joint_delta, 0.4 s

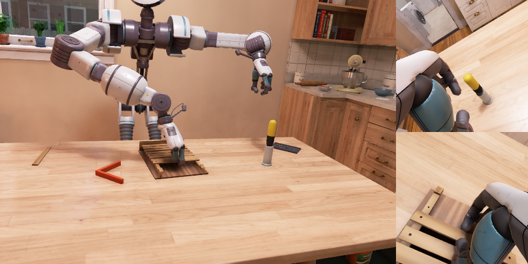R joints 101 25 -109 91 55 -51 82, 731 54 33, -22 17 -96, 97 8 -21, 7, tips 25 38 134, 27 74 135, 9 56 78. L joints 78 90 -58 123 63 -61 47, 598 477 305, 1 0 -100, -99 -12 -1, 18, tips 24 -31 134, 25 -85 136, 8 -55 93. Torso joints 490. Base. Camera 1924 -261 539, -91 30 -29, 29 95 8

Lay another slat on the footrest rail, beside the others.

R500500500501498500501501t500499500i500501500m500500500 L500500500500500500500501t500500500i500500500m500500500 B500500500
